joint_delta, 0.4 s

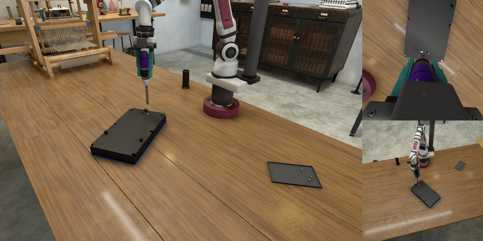R joints 30 9 112 -5 64 -89, 327 -140 222, 16 11 -98, 57 -82 0, 34. Camera 803 615 538, -57 -64 -52, -75 66 1

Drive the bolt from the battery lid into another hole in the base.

R490515504518481475466
